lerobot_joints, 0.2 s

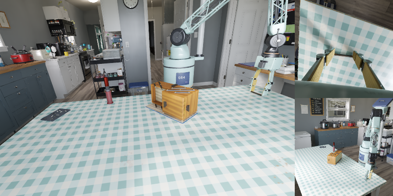R joints -49 48 121 -11 14 140, 450 464 28, 0 -7 -100, 99 16 -2, 81. Torso joints 155. Base. Camera 1327 -423 430, -92 7 -39, 10 99 -6
{"j1.pos": -49.3, "j2.pos": 48.5, "j3.pos": 121.3, "j4.pos": -11.1, "j5.pos": 13.6, "j6.pos": 140.3, "grip.pos": 46, "t1.pos": 155.0, "forward.pos": 0.0, "left.pos": 0.0, "turn_left.pos": 0.0}

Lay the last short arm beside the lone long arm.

{"j1.pos": -47.6, "j2.pos": 48.4, "j3.pos": 119.3, "j4.pos": 0.6, "j5.pos": 18.5, "j6.pos": 124.2, "grip.pos": 40, "t1.pos": 155.0, "forward.pos": 0.0, "left.pos": 0.2, "turn_left.pos": 0.0}
